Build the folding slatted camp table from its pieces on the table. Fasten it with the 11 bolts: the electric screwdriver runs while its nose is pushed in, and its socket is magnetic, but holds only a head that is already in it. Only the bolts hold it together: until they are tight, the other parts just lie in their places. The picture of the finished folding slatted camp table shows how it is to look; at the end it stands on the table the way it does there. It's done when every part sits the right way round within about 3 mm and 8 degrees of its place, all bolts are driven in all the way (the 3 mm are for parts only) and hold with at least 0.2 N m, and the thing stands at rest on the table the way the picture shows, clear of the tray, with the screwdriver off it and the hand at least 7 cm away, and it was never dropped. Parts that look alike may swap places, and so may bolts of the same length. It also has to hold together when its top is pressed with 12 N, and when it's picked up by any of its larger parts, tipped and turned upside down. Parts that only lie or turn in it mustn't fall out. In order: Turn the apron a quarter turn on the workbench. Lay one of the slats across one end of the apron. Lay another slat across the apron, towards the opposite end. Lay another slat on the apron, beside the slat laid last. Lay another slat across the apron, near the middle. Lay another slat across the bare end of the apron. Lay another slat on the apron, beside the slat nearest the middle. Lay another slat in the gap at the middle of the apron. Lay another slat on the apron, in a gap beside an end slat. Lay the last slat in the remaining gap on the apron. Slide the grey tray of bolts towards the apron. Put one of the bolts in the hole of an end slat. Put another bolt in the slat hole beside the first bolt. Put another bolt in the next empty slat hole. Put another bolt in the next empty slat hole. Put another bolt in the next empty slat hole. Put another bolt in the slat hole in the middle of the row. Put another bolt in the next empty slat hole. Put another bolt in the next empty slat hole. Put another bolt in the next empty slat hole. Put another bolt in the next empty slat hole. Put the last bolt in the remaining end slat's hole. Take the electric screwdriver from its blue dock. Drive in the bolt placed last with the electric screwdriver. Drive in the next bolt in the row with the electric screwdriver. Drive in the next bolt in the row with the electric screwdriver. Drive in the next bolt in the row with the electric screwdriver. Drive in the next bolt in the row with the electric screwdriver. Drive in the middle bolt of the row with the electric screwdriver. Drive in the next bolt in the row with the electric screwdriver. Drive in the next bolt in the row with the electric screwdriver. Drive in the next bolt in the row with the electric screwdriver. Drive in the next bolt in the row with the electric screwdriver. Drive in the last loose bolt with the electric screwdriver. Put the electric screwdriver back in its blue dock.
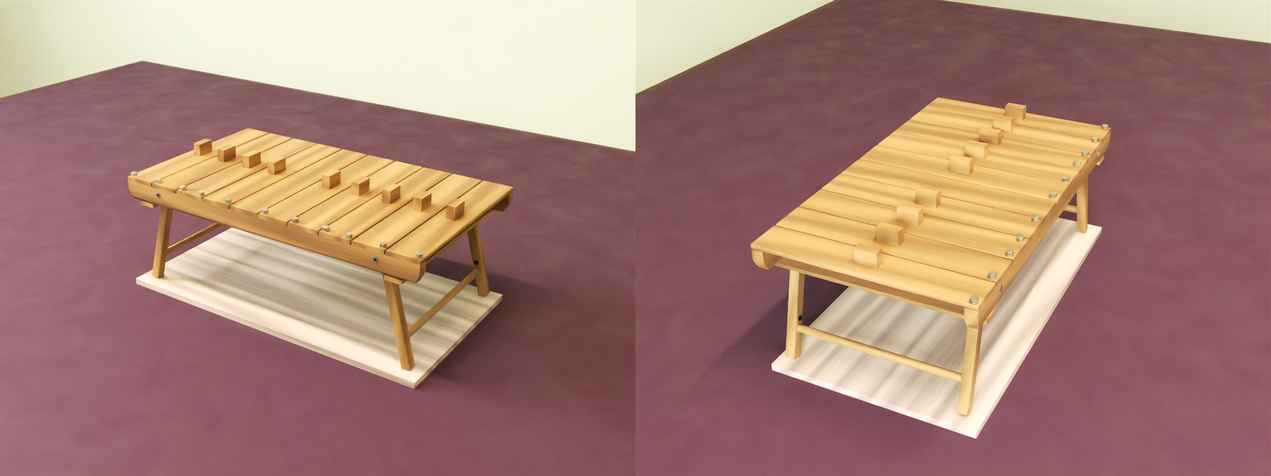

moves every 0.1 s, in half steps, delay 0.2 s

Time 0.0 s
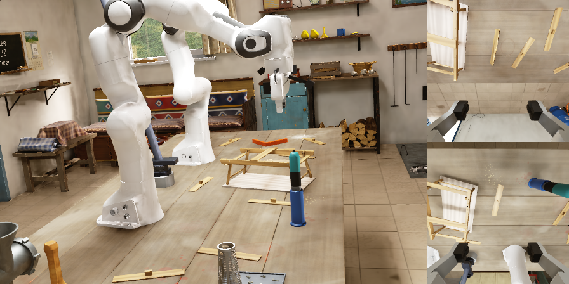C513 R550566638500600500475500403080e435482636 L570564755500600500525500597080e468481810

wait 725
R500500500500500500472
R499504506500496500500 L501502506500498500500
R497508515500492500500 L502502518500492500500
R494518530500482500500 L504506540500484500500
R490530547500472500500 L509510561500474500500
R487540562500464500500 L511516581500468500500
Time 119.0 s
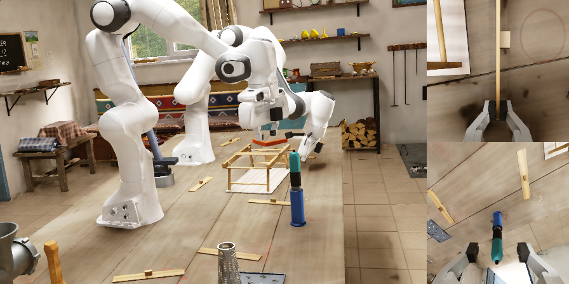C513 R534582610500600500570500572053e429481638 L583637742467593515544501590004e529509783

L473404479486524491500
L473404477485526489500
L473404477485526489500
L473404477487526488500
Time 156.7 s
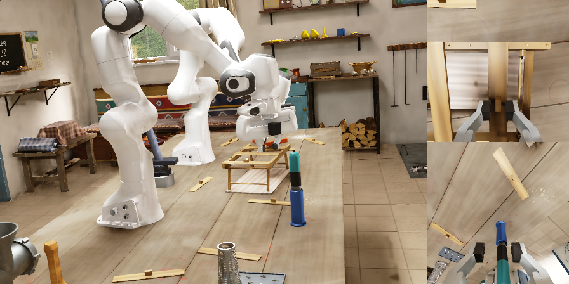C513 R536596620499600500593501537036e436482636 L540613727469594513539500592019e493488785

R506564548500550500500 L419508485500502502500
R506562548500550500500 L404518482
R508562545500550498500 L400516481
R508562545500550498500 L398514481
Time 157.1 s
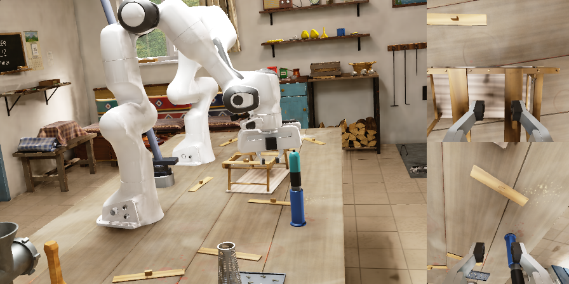C513 R537609630499600500600501500036e446483635 L526612724468594514540500592036e488485789

R507562543502548500500 L398516481
R506558536502540500500 L399514479
R504556526500530500500 L400516481500502500500
R501544514500516498500 L398514481
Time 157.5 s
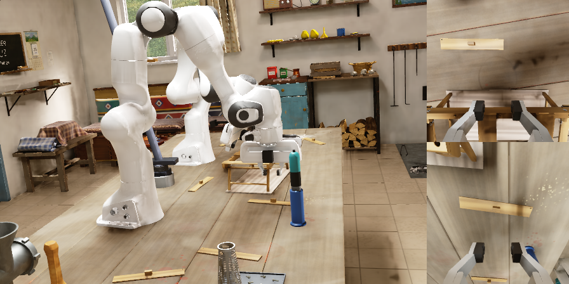C513 R539622640499600500593501464036e458487632 L504615720468594514540500592036e483484789

R499530506 L400514483
R500514500 L412512482
L430514487
L453520492
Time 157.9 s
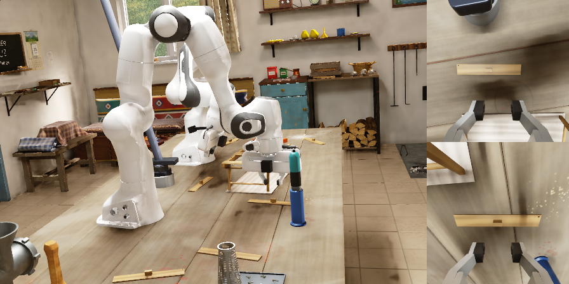C513 R539630643500600500589500454036e467491631 L486618716469594514540500592036e478484787

R500500500 L477526497
L494534499
L500536500
L500536502
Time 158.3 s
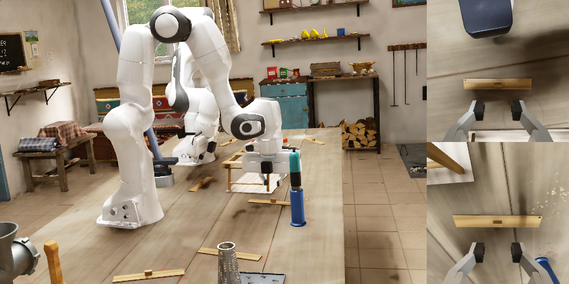C513 R539631642500600500589500455036e468492631 L475623714469594514540500591036e477486783

L500530500
hold
L500504500
hold
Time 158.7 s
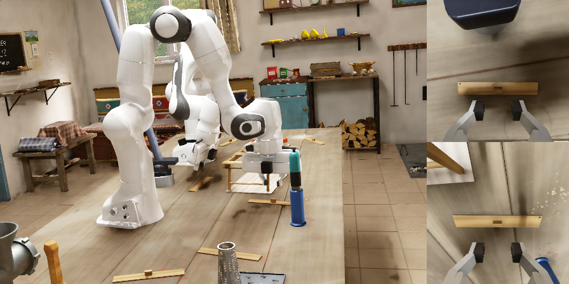C513 R539631642500600500589500455036e468492631 L475630714468594514540500591036e479488777

hold
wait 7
L500500500500500498494
L500508500e494504491
L500520500
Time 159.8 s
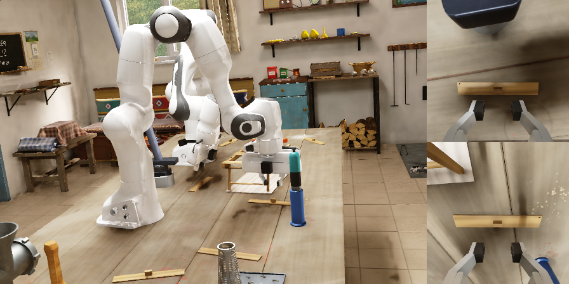C513 R539631642500600500589500455036e468492631 L475630714468594514540500591036e480488776

L500540502
L500558502
L500558502
L500544502
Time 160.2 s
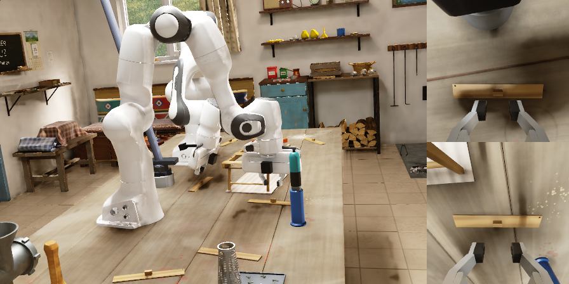C513 R539631642500600500589500455036e468492631 L475634714469594514540500591030e480490772

L500524500
L500510500
hold
L500500500500500500470
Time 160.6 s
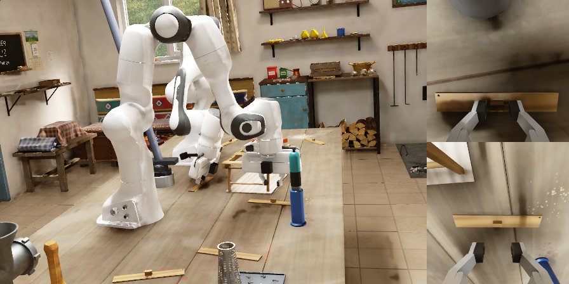C513 R539631642500600500589500455036e468492631 L475643715469594514541500591030e483496764

hold
hold
hold
hold
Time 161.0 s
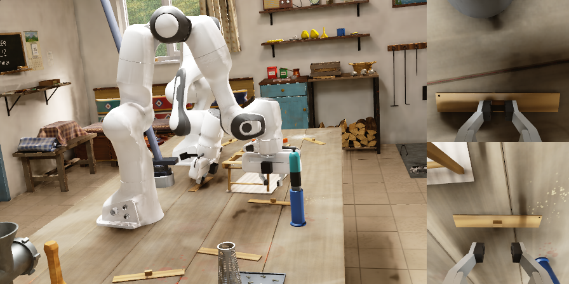C513 R539631642500600500589500455036e468492631 L475644714469594514541500591017e483496764

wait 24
L500492500
L502478500
L508456498500496500500
L514434499500490498500
L527418500501482496500
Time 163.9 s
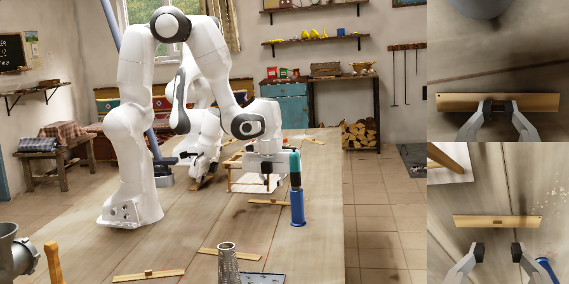C513 R539631642500600500589500455036e468492631 L475642714469594513541500591017e482495766

L537412500501474494500
L545412501503468493500
L549416500501464494500
L556424502501460494500
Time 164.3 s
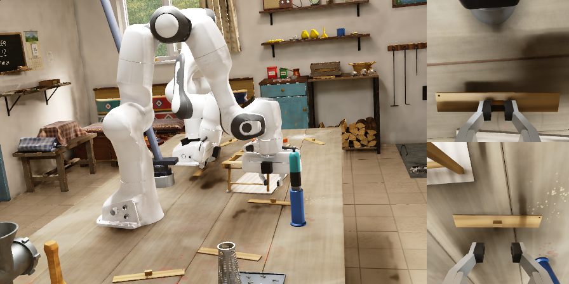C513 R539631642500600500589500455036e468492631 L479628714470595510531499595017e478487781

L562436505501456496500
L568452504501452496500
L574468502499448494500
L575484504497446495500
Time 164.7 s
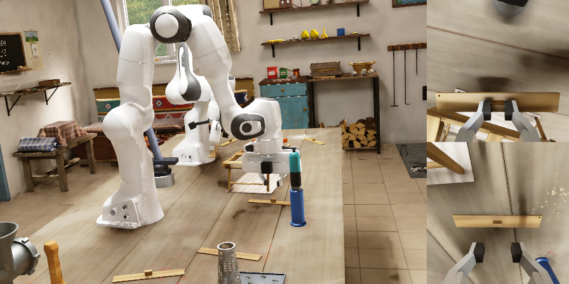C513 R539631642500600500589500455036e468492631 L491610715473596501499499600017e475482797

L575494506497446497500
L575500506496446499500
L575500504496446501500
L575502506497446503500
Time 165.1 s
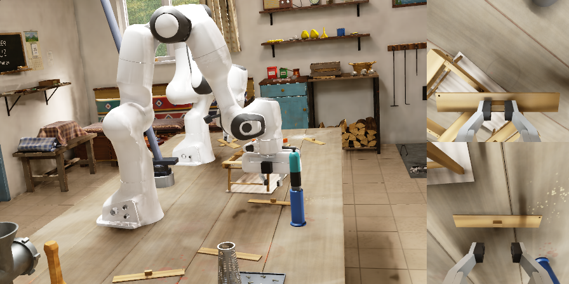C513 R539631642500600500589500455036e468492631 L505606716477597492466500594017e476482801

L575504504495446503500
L577506504493446504500
L575508504493448506500
L562514505495458505500
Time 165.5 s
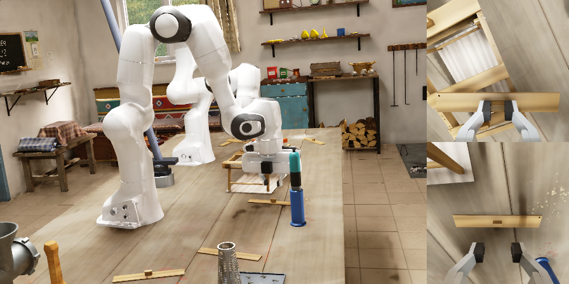C513 R539631642500600500589500455036e468492631 L523606717482596479428501569017e479482799

L548522504495468505500
L527528502497480503500
L511528502
L502518500500498498500
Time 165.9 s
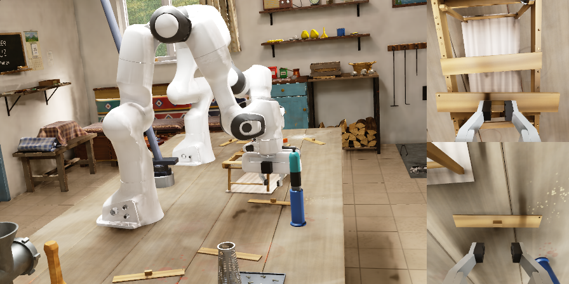C513 R539631642500600500589500455036e468492631 L536609718486594470410500543017e484484794

L500508500
L500502500
hold
hold
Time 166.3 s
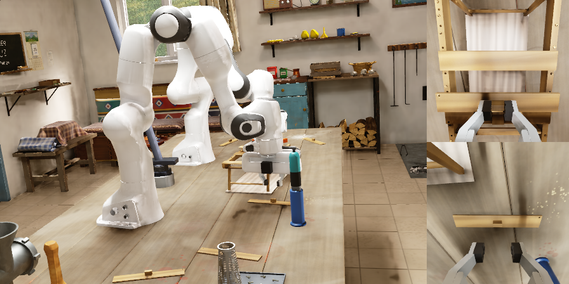C513 R539631642500600500589500455036e468492631 L538613718487594469408500539017e486485791

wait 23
L500502500
L500506502
L500508502
L500508502
L500508500
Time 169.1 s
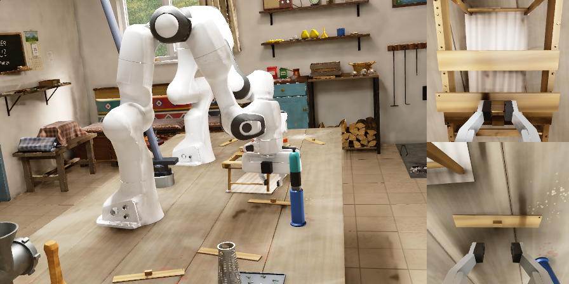C513 R539631642500600500589500455036e468492631 L538614718487594469408501539017e487485790

L500508500
L500508498
L500508500
L500506500
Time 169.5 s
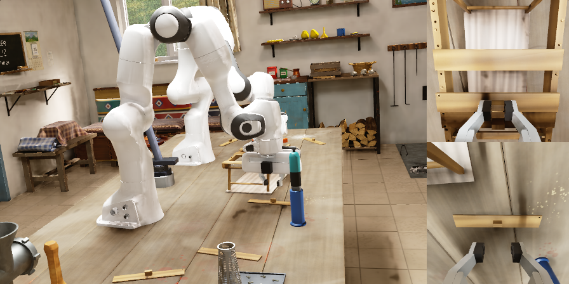C513 R539631642500600500589500455036e468492631 L538615718487594469408501539017e487485789

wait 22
L500502500
L498498500
hold
L498498500
L498502500
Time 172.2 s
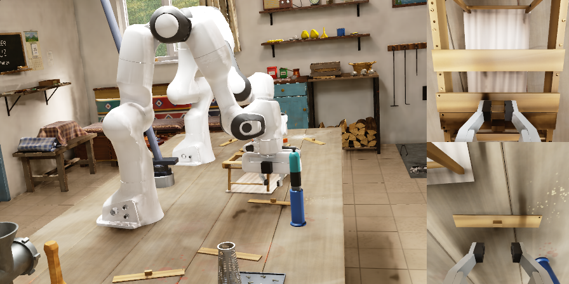C513 R539631642500600500589500455036e468492631 L538616718487594469408500539017e488485788

L500504500
L500506500
L500506500
hold
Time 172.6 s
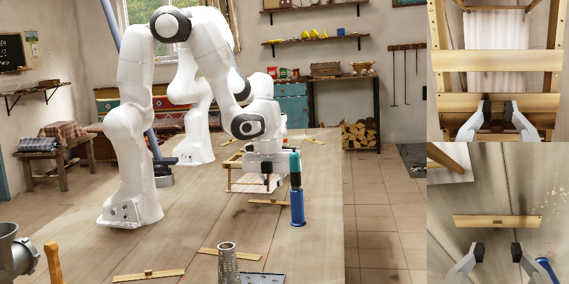C513 R539631642500600500589500455036e468492631 L538616718487594469408501539017e488485788

hold
hold
hold
hold
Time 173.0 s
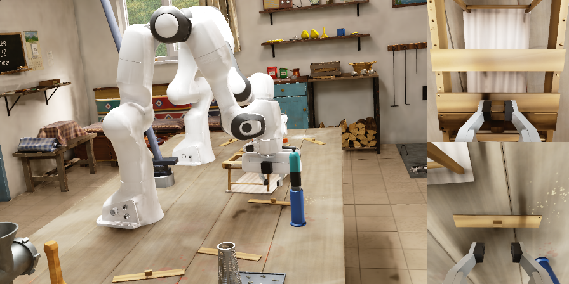C513 R539631642500600500589500455036e468492631 L538616718487594468408501539017e488485788

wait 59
R500500500500500500494
R500508500
R500522500 L498500500500500500515
R498544498 L498500500500500500512
R498560498500502500500
R498556500
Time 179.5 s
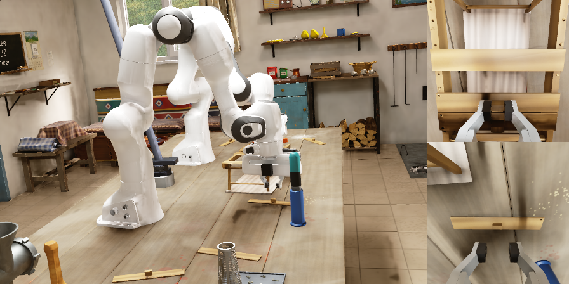C513 R539632642500600500589500455030e469493631 L538616718487594468408501539017e488485788

R498540500500500500500
R500520500
hold
hold
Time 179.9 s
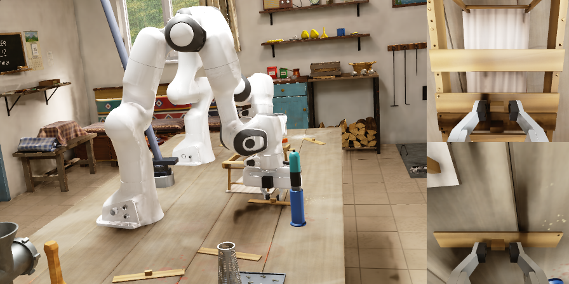C513 R539643642500600500589500454030e478499631 L537616718487594469408501539029e488485788

R500500500500500500470
hold
hold
hold
hold
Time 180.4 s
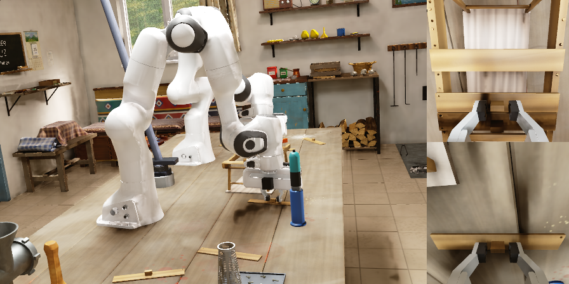C513 R539644642500600500589500454022e479499631 L538616718487594468408501539029e488485788

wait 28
R500492500 L500492500
R502482502 L500482500
R501460504 L504472509500504498500
R500438510 L507466523501510496507
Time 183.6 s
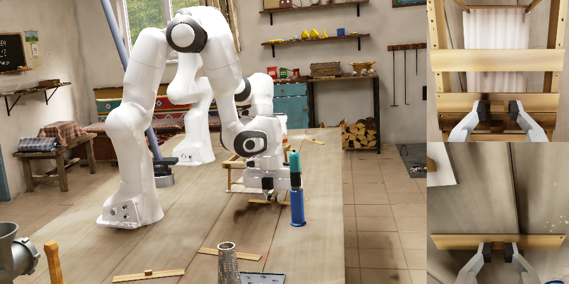C513 R539644642500600500589500454017e479499631 L537616718487594469408500539029e487485789

R498420521 L516474544503516493500
R493412532 L520494565502524491500
R492408541500498500500 L525510580504532489500
R492406547 L531514585503534487500
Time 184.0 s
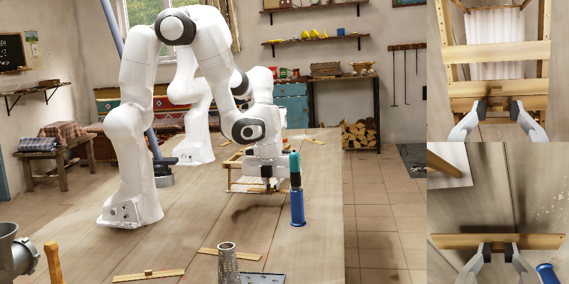C513 R539632644500600500589500454017e469492632 L539609723488595470411503545036e484483796

R489414555500496502500 L535512589505534487500
R488424570 L538510590505534487500
R486446585500496502500 L542506589506536489500
R486468595 L545504586506536489500
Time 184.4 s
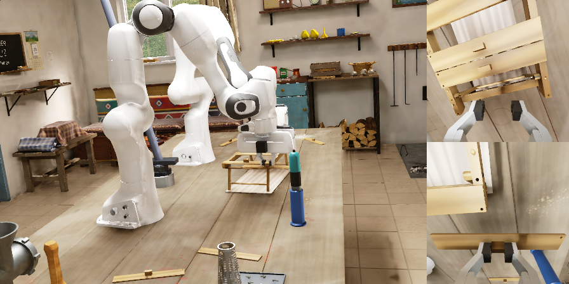C513 R537613654500600500589500455017e451485638 L545612741490596475425509566036e483482801

R482488598500496502500 L545506586508534490500
R483498600500494500500 L541508587508532490500
R483504602 L538512590506532490500
R483508600502496500500 L534518591506534490500
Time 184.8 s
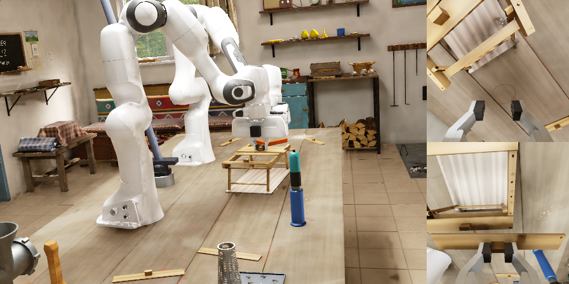C513 R533605673499600500590500457017e445484642 L554613759492598481446512584036e484482805

R486516585 L530524594507532492500
R489526564502496502500 L525526595507532492500
R494532540 L520526594509532492500
R497530517 L516526595509532492500
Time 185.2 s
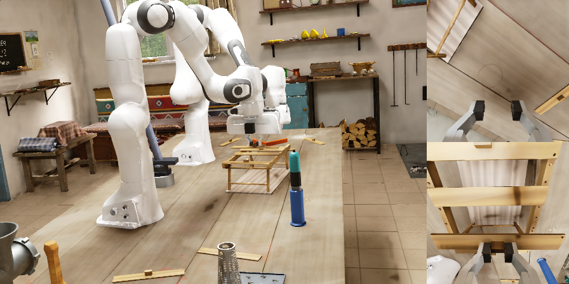C513 R530606691500600500591500460017e450485645 L561616776494599486467511594036e487483807

R499520504 L510524596507532492500
R500508500 L505522597507532494500
R500502500 L500518594509532494500
L495516593509534494500
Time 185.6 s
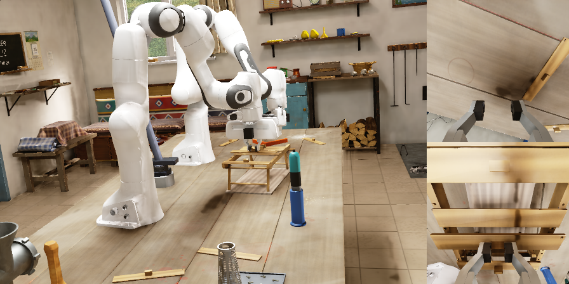C513 R529612698499600500592501461017e456487645 L565621796496600492492508599036e492484808

L495518581509530494500
L495524564507522496500
L498528539504512499500e539512479
L500530518502504500500
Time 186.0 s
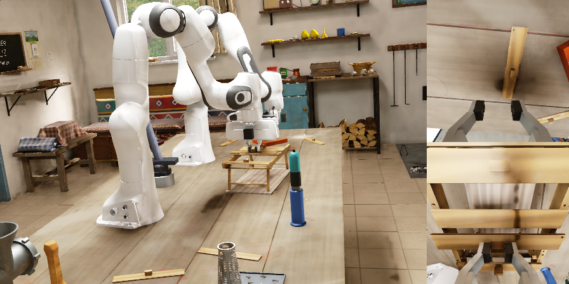C513 R529613698499600501592501461017e457487645 L564625818499600498520502598036e495484810

L501522504
L500512500
hold
hold
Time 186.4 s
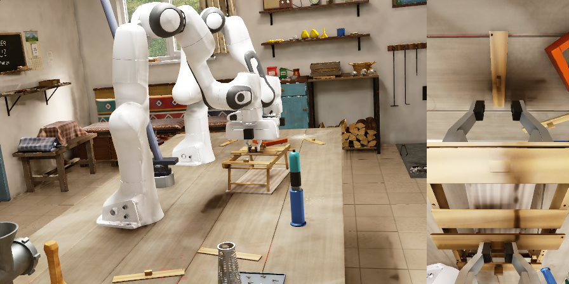C513 R529613698499600500592501461017e457487646 L564630824500600499526501597036e502487806

hold
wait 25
R502502500
R502508498
R501512496
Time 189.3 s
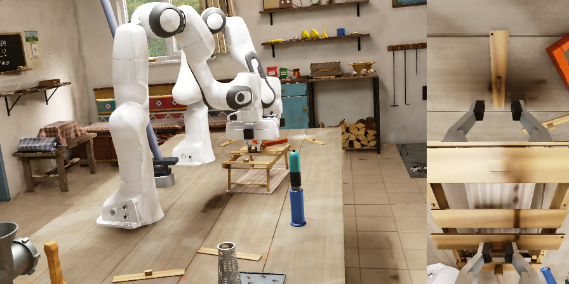C513 R529613698499600500592501461017e457487645 L564631823500600500525500597036e503487806

R500510498
R500508500
R500508500
R500508498
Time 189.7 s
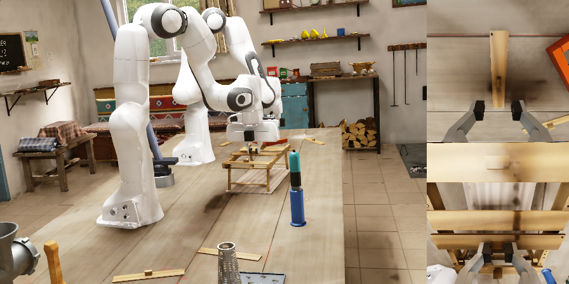C513 R529615698499600501592501461017e458488645 L564631823500600500525500597036e503487806

R500506500
R500506500
hold
hold
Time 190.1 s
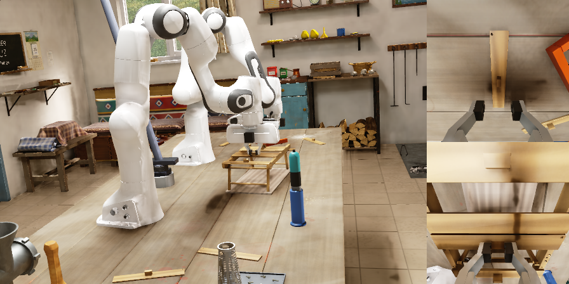C513 R529616698499600500592501461017e460488645 L564631823500600500525500597036e503487806

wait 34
L502504500500500500484
L502514502
R500500500500500500514 L502532502
R500500500500500500512 L502552502
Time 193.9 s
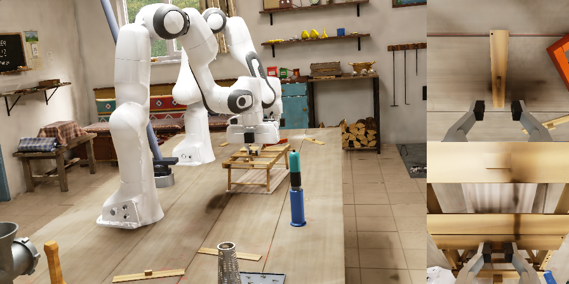C513 R529617698499600500592501461017e460488645 L564631823500600500525500597036e503487805

L502562500
L500550500
L500532500
hold
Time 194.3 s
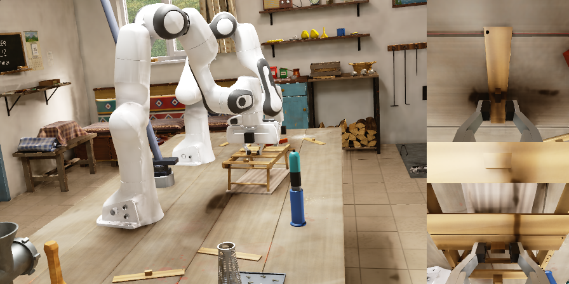C513 R529617698499600500592501461031e460489645 L565641824500600499525501597020e515493803

L498504500
hold
L500500500500500500480
hold
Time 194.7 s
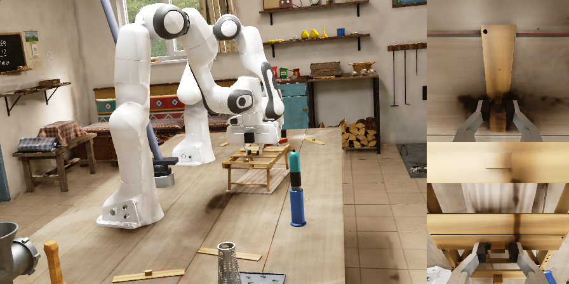C513 R529617698499600500592501461029e460488645 L565645824500600500525501597020e519496804

hold
hold
hold
hold
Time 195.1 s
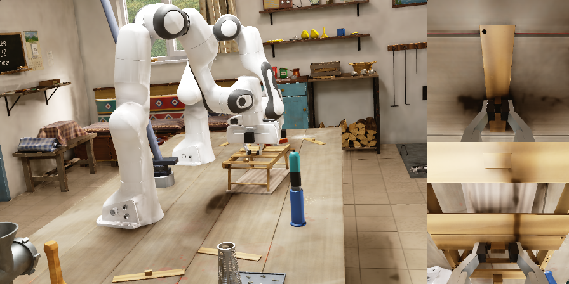C513 R529617698499600500592501461029e460488645 L565645824500600500525500597007e519496804

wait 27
R500494500 L500494500
R500484498 L500484500
R500470490500502500500 L503468493500506500500
R501460475500508500500 L509454484500514500500
R500462453500516500507 L518450470502524500500
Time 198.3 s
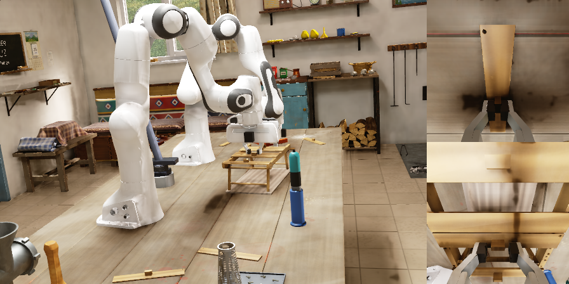C513 R529616698499600500592501461029e458488645 L565644824500600500525500597007e518495803

R498476425500524500500 L527456455500538500500
R498490404500528500500 L533464444500548500500
R497496398500532500500 L536464439500552500500
R496496396498532500500 L536464437500552500500
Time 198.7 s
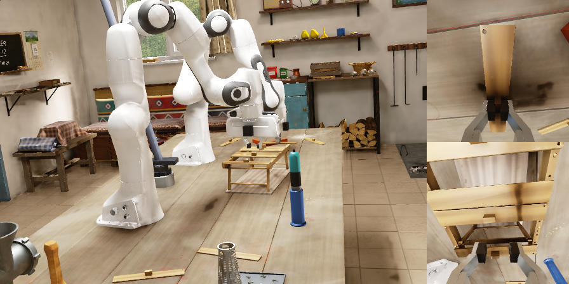C513 R529608688500600501587501451036e448484644 L568634818500600500542500591007e508490802

R498496396498532500500 L538464437498552500500
R498496396498532500500 L538464437498552500500
R498496396498534500500 L538464439500552500500
R496496395500534500500 L538464437500552500500
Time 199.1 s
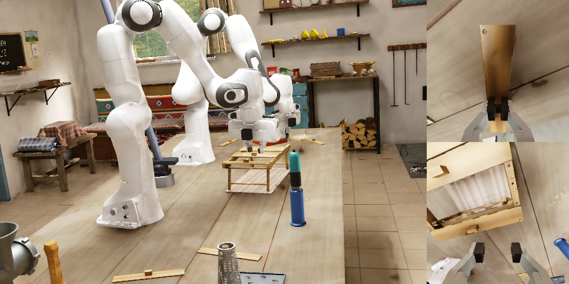C513 R529607666500600501574501433036e441483642 L576627805500600500573500568007e503488802

R494500395500532502500 L538466439500552500500
R490502396498532500500 L538464439498552498500
R486504397498532500500 L534464439498552500500
R482506397498532500500 L530466438500554500500
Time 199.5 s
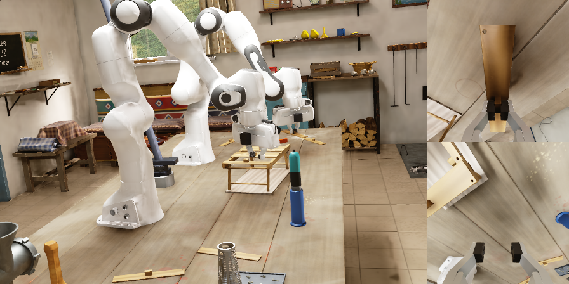C513 R528607644500600501555501417036e437482639 L584619792499600501594500535007e502487800

R480510398498532500500 L521470438500556500500
R479512400498532500500 L512474440500556498500
R477514401498532500500 L502476444498556498500
R473516402498532500500 L493480446498558500500
